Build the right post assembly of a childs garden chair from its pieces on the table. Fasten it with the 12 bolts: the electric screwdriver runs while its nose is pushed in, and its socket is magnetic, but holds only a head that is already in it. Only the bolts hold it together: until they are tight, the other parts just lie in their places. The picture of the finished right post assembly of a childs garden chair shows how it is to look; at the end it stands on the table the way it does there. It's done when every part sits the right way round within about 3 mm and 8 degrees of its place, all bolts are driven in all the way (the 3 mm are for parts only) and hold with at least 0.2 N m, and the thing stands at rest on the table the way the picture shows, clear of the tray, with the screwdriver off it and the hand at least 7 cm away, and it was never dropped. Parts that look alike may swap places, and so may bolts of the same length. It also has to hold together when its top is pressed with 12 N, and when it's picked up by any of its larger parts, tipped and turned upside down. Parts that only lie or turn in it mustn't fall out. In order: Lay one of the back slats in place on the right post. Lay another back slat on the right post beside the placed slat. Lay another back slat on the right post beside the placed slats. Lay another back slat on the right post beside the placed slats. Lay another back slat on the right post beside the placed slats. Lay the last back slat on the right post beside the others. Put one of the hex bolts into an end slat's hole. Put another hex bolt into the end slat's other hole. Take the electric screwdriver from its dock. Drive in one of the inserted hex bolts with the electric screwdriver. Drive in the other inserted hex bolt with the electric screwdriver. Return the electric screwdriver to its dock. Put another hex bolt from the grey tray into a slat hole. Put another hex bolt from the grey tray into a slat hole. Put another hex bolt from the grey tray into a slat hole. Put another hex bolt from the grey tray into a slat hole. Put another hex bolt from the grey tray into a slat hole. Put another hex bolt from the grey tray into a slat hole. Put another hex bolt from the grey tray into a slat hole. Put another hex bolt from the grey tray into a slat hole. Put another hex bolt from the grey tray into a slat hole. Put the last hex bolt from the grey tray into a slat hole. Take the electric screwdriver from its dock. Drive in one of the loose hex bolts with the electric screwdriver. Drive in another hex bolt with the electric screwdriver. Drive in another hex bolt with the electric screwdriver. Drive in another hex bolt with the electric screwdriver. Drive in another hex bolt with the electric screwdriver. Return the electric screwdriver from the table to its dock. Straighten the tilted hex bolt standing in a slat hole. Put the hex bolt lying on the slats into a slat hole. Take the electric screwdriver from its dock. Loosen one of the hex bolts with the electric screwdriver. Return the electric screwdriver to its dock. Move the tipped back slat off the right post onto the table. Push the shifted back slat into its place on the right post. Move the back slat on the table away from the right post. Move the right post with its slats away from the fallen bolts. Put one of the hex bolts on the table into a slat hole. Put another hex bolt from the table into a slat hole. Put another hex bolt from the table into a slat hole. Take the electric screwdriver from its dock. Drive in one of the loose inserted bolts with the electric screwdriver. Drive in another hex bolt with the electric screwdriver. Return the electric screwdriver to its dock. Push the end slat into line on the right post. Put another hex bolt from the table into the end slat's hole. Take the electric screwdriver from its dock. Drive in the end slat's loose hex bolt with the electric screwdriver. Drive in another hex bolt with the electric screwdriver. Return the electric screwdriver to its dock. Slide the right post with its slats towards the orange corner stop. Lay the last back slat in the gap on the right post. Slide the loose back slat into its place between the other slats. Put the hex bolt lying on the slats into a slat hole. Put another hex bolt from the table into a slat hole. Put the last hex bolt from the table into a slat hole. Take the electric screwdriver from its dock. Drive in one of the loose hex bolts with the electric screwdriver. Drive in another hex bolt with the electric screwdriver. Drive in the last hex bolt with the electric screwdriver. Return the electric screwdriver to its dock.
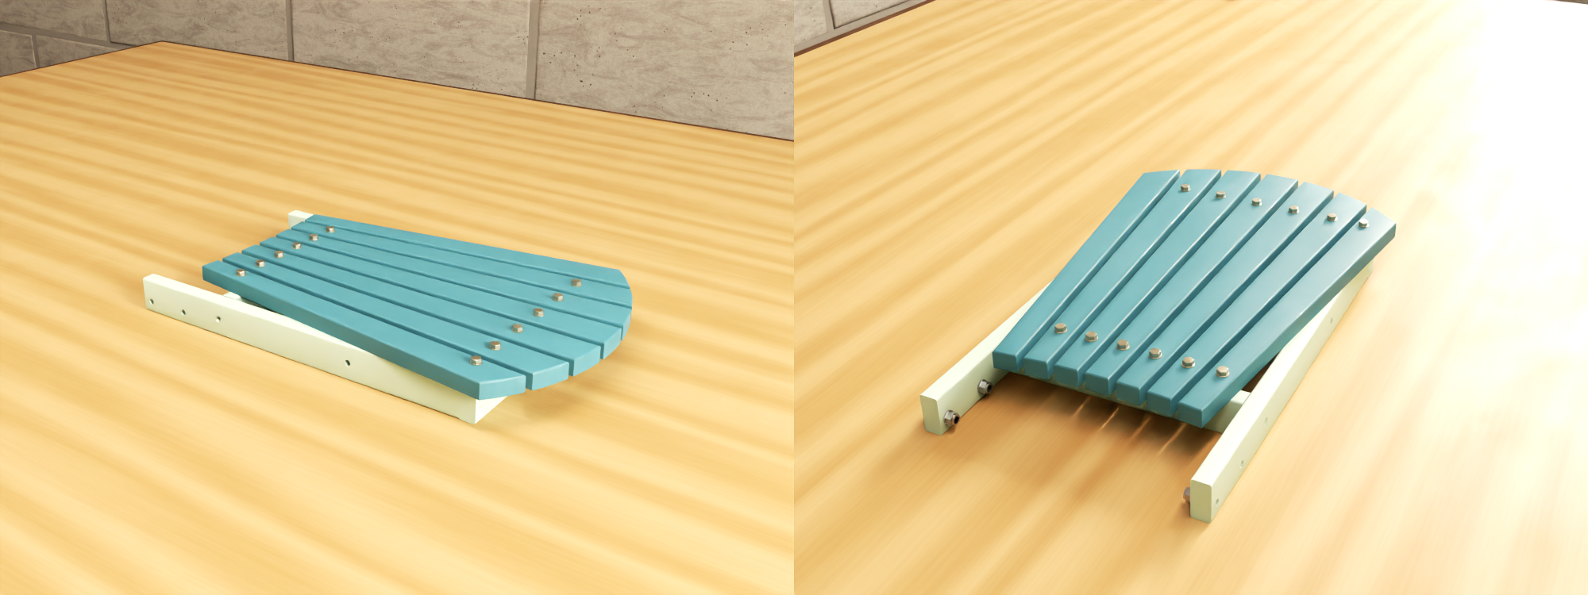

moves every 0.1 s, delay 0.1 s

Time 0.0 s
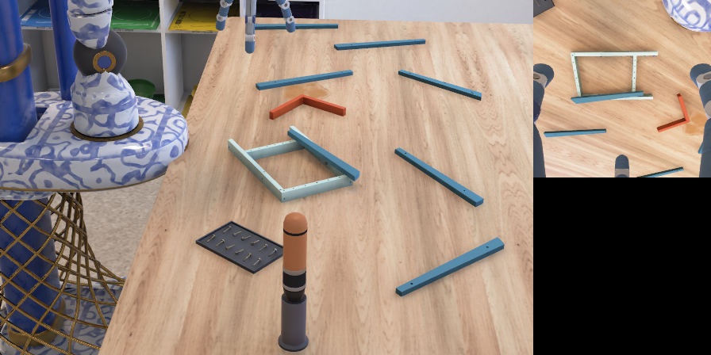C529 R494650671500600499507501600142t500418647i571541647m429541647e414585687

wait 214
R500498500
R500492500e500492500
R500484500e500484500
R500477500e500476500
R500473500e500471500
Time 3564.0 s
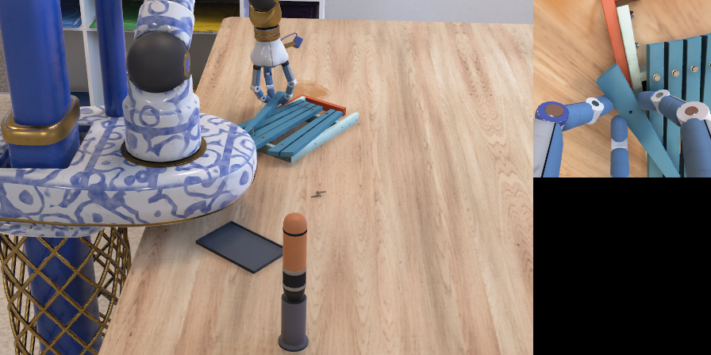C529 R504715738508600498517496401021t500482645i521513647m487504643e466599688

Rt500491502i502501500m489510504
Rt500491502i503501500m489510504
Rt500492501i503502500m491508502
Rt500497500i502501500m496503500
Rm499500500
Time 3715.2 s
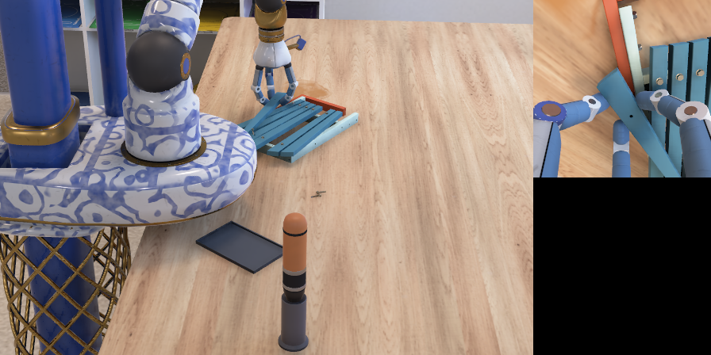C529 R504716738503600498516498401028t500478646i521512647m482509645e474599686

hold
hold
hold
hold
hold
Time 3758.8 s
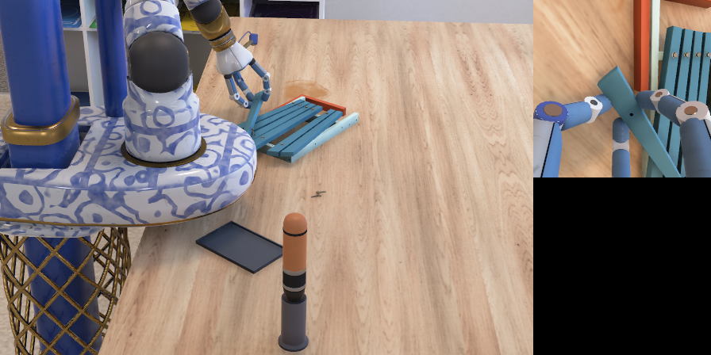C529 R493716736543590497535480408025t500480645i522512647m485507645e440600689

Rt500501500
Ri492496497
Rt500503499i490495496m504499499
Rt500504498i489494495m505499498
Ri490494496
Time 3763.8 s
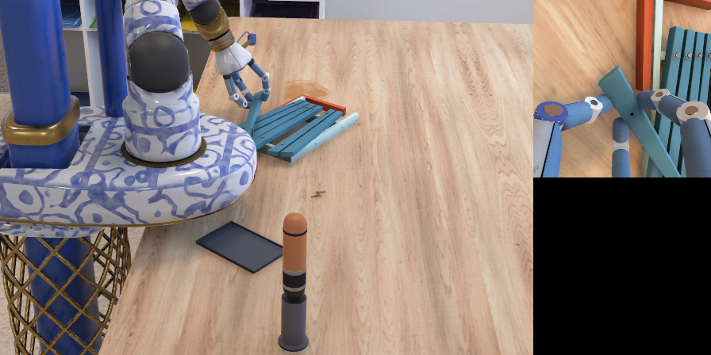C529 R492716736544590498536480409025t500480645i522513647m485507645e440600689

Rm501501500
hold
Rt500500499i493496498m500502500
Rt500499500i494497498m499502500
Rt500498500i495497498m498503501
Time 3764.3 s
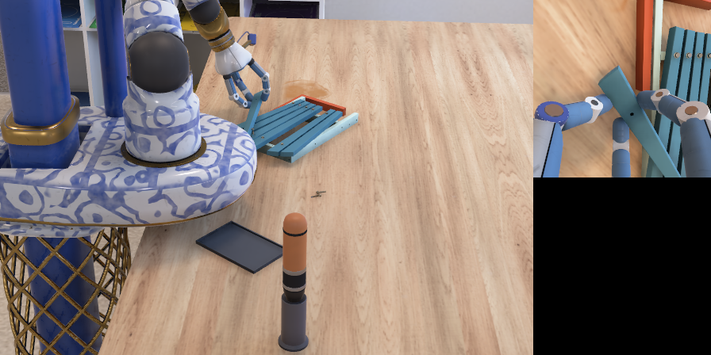C529 R492716736544590498536480409025t500480645i522513647m485507645e440600689

Rt500501500i493496497m501501500
Rt500503499i491495496m504499499
Rt500505498i488493495m507497497
Rt500505498
Rt500504499m505498498
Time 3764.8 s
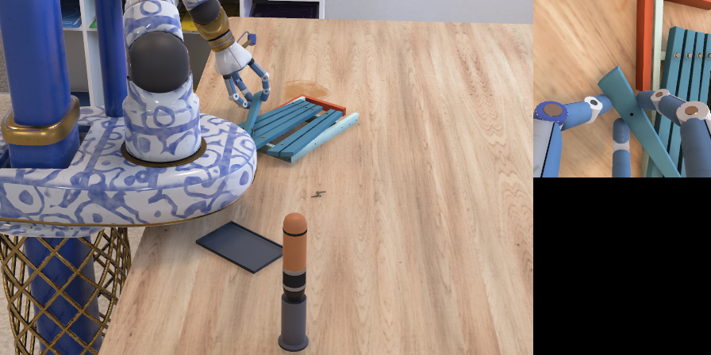C529 R492716736544590498536480409025t500480645i522512647m485508645e440600689

Rt500503499i489494496m504500499
Rt500502499i490494496m503500499
Rt500501500i491495497m502501500
Rt500501500i492496497m501502500
Rt500499500i493496497m500502500
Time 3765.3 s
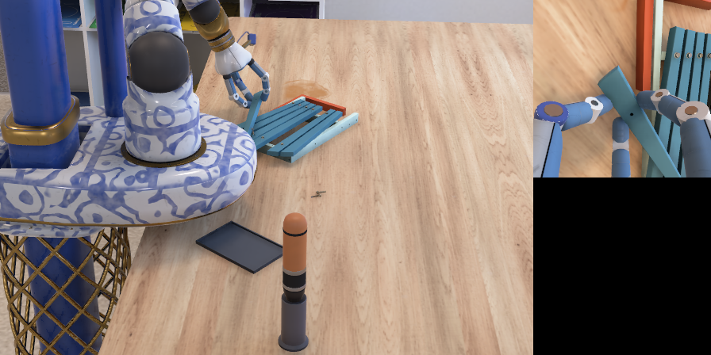C529 R492716736544590498536480409025t500480645i522512647m485507644e440600689

Ri494497498m499502500
Rt500499500i495497498m499503500
Rt500501500i493496498m501502500
Rt500504499i490494496m505499499
Rt500505498i488493495m507497497
Rm506498498
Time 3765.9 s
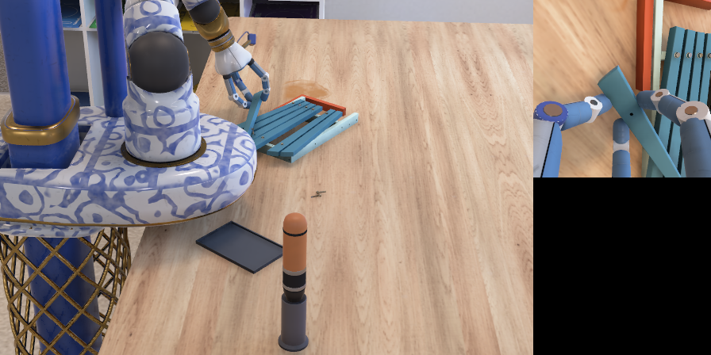C529 R492716736544590498536480409025t500480645i522512647m485508645e440600689

Rt500502499i490495496m503500499
Rt500501500i492495497m501501500
Rt500501500i493496497m500502500
Rt500500499
Rt500499500i494497498m500502500
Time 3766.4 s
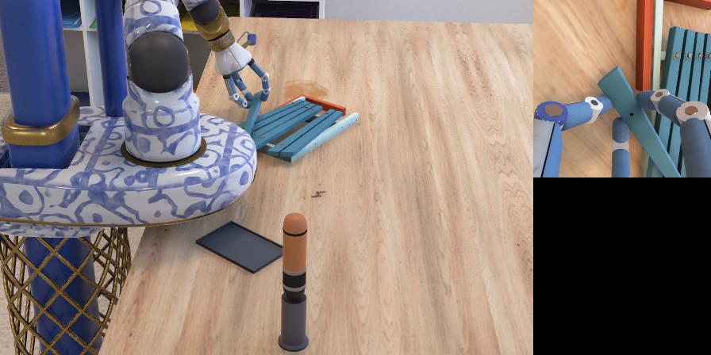C529 R492716736544590498536480409025t500480645i522512647m485507644e440600689

Ri493496498
Rt500503499i490495496m503500499
Rt500506498i487493494m507498497
Rt500505498i488493495
R499500499m505499498
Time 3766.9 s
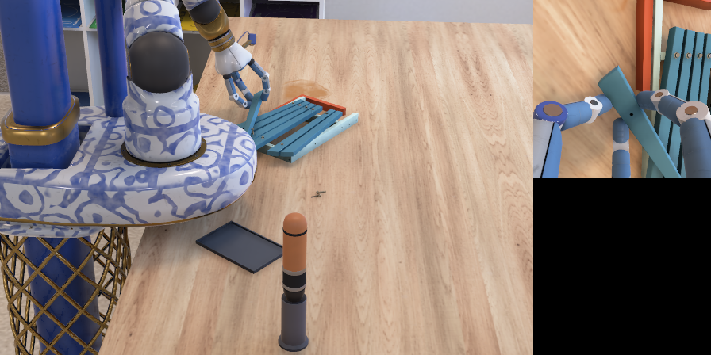C529 R492716736544590498536480409024t500481645i521512647m485507644e440600689

R498500499t500503499i489494496m504500499
Rt500502499i490494496m503500499
R498500500500499500500i490495496
Rt500501500i491495497m501501500
R498500500
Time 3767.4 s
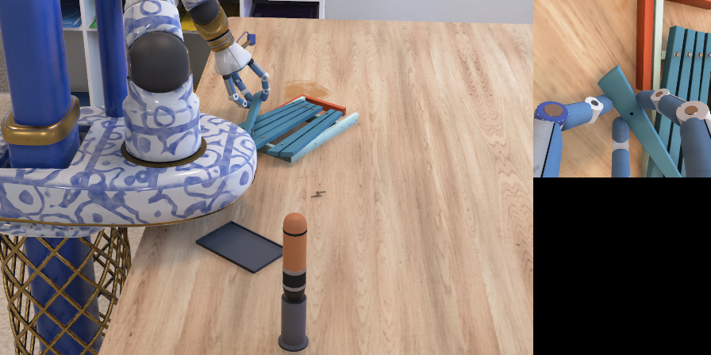C529 R492716736544590498537480409024t500481645i522512647m486506644e439600689

Ri491495497
Rt500499500i492496497m500502500
Ri493496497m499502500
Rt500498500i494497498m498503501
Rt500500501i493496497m500502500
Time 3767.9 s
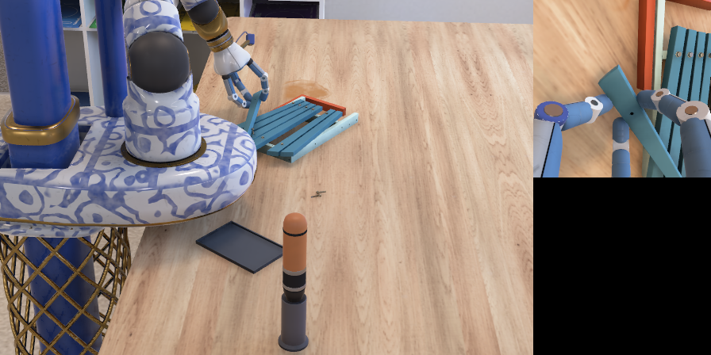C529 R491716736544590498537480409025t500480645i523513647m485507644e439600689

Rt500503499i489494496m504499499
Rt500506498i487493494m507497497
Rt500504498i488494495m505498498
Rt500502499i490495496m503500499
Rt500501500i491495497m501501500
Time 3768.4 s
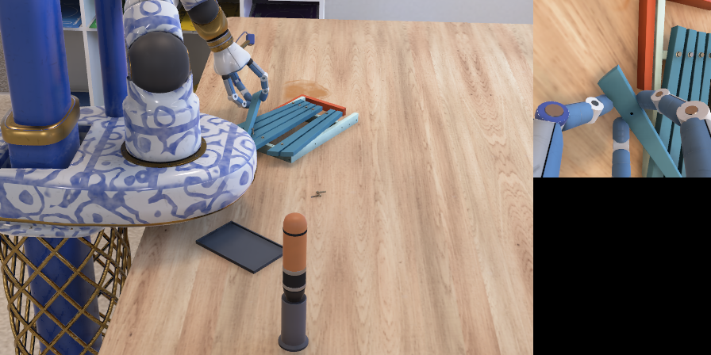C529 R491716736544590498537480409024t500481645i522512647m486507644e439600689

Rt500500499i492496497
Rt500499500m500502500
Ri493496497
Rt500501500i491495497m502501500
Rt500504499i488493495m505499498
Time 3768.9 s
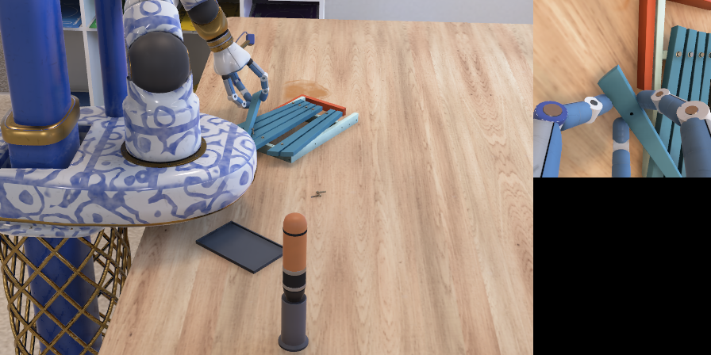C529 R491716736544590498537480409026t500480645i522512647m485507644e439600689

Ri487493495m506498498
Ri488494495m504499498
Rt500502499i490495496m502500499
Rt500501500i491495497m501501500
Rt500499500i492496497m500502500
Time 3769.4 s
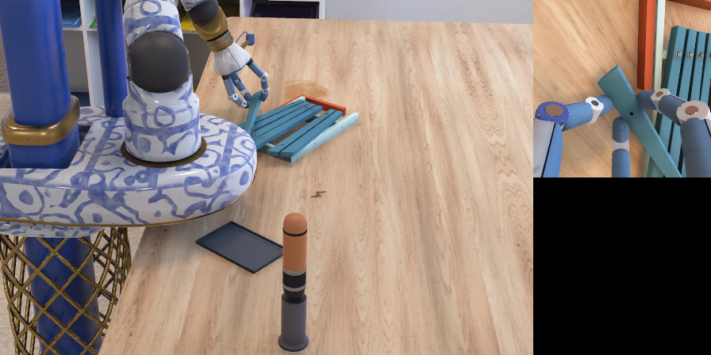C529 R491716736544590498537480409024t500481645i522512647m486506644e439600689

Rm500502501
Ri493497498m499502501
Ri492496497m500502500
Rt500501500i491496497m502501500
Rt500502499i490495496m503500499
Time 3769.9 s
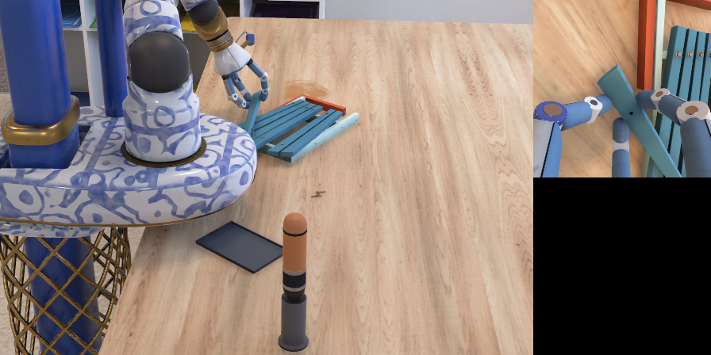C529 R491716736544590498537480409026t500480645i522512647m485507645e439600689

Rt500503499m504499499
Rt500502499m503500499
Rm502500499
Ri491495497
Rt500501500
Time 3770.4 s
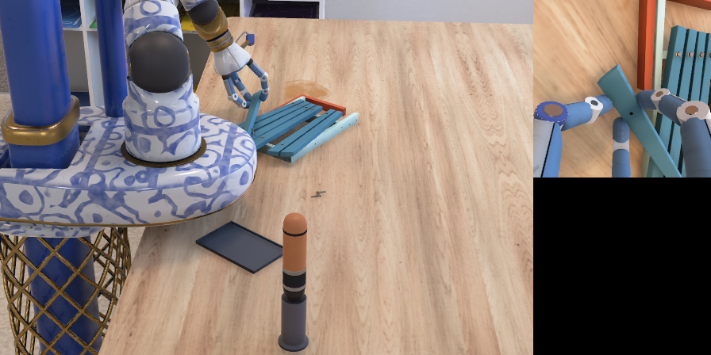C529 R491716736544590498537480409025t500481645i522512647m485507644e439600689

hold
hold
Ri491496497m501501500
hold
Rt500501500i492496497
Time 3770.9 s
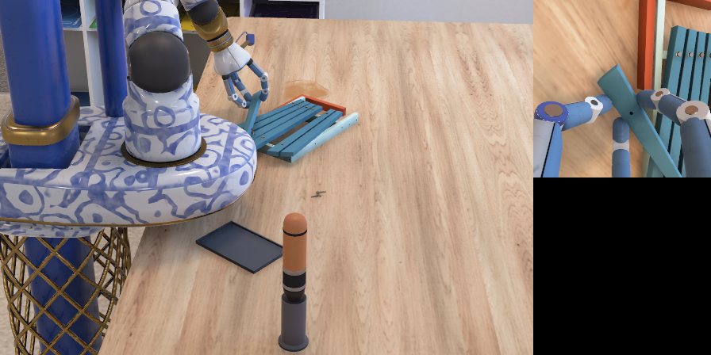C529 R491716736544590498537480409025t500480645i522512647m485507644e439600689

Rt500500499m500502500
Rt500499500i493497498
Ri494497498m499502500
Rt500502500i491496497m502500500
Rt500505498i488494495m506498498
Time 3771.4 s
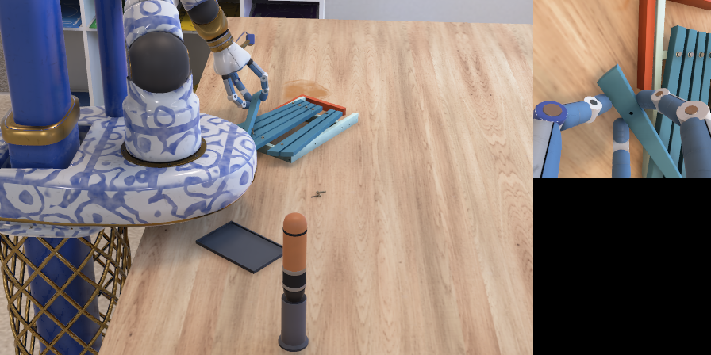C529 R491716736544590498537480409027t500479645i523512647m484508645e439600689

hold
Rt500503499i489494496m504499499
Rt500501499i490495496m502501499
Rt500501500i491496497m501501500
Rt500499500i492496497m500502500
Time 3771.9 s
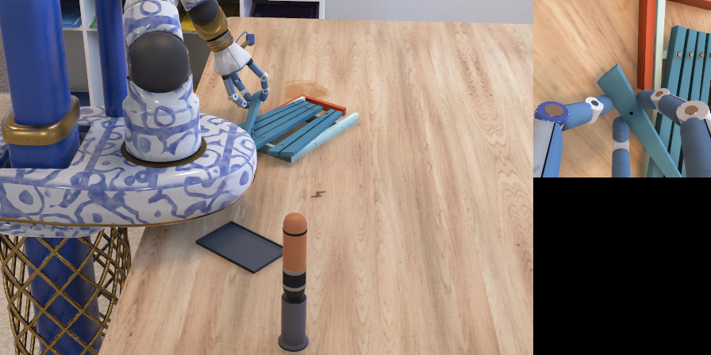C529 R491716736544590498537480409024t500481645i522512647m486507644e439600689

Rt500501500
Rt500501500
Ri491496497
hold
Ri492496497
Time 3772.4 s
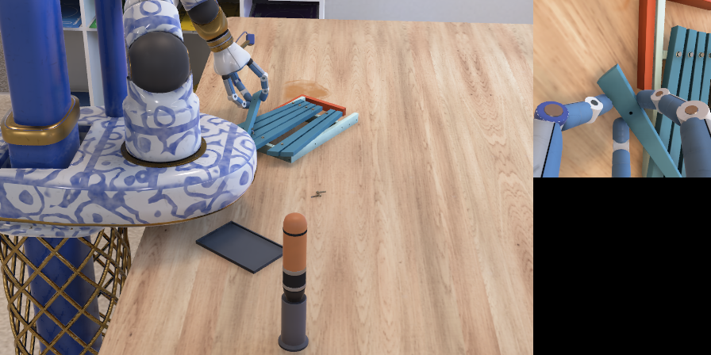C529 R491716736544590498537480409025t500480645i522512647m485507645e439600689

Rt500500499i493497498
Rt500499500m500501500
hold
Rt500502499i490495496m503500499
Rt500504498i488494495m505499498
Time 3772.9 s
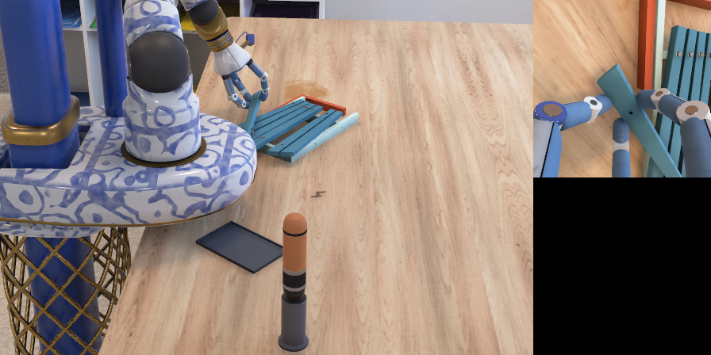C529 R491716736544590498537480409026t500480645i523512647m484508645e439600689

Rt500504499
Rt500504499i488494495m505498498
Ri487494495m505498498
Ri488494495m504499498
Rt500502499i490495496m503500499
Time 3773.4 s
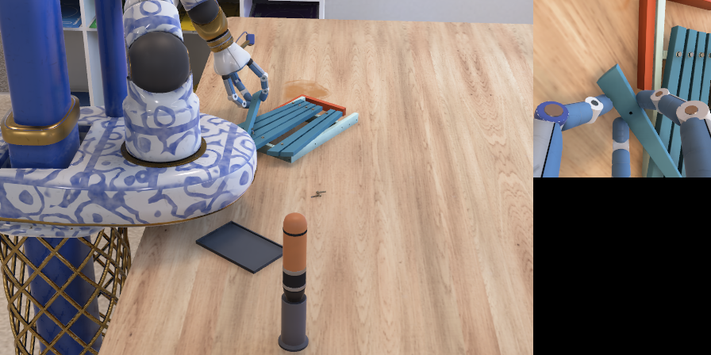C529 R491716736544590498537480409024t500481645i522512647m486506644e439600689

Rt500501500i491496497m501501500
Ri492496497m500502500
Rt500501500
Rt500499500i493497498m500502501
Rm499502501
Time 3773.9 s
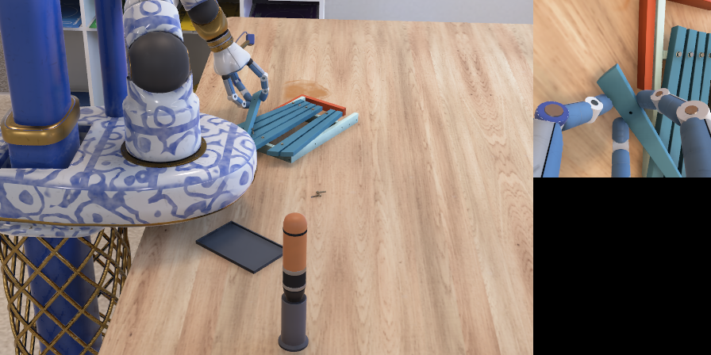C529 R491716736544590498537480409025t500480645i522512647m485507644e439600689

Ri494497498
Ri493497498
Rt500501499i492496497m502501499
Rt500502499i491496497m503500499
Rt500503499i490495496m504499498
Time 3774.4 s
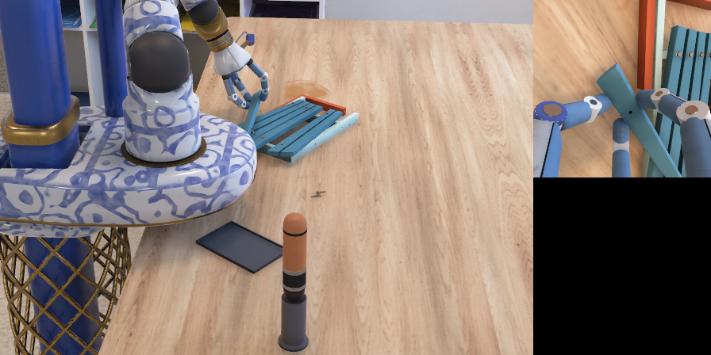C529 R491716736544590498537480409026t500479645i523512647m484508645e439600689

Rt500504499i489495496m505499498
Rt500505498i488494495m506498497
Rt500503498m504499498
Rt500502499i489495496m503499499e505498499
Rm503500499e510496499
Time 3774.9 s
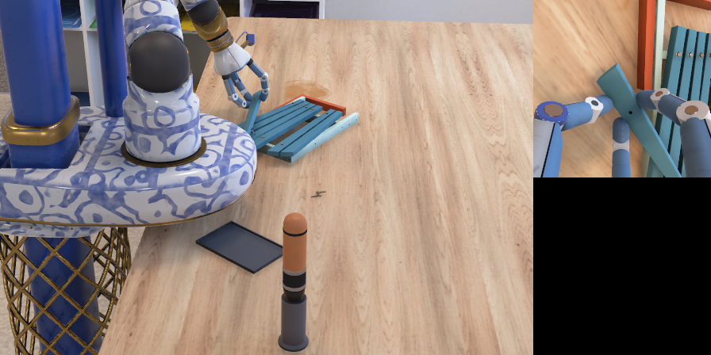C529 R491716736544590498537480409024t500481645i522512647m485507644e439600689

Rt500504499i487494495m505499498e511496499
R499500500500500499500
R499500500500500497500i488494495
R499500500500500496500t500502499i489494496m503500499
R500501500499500496500t500501499i490495496e496503502
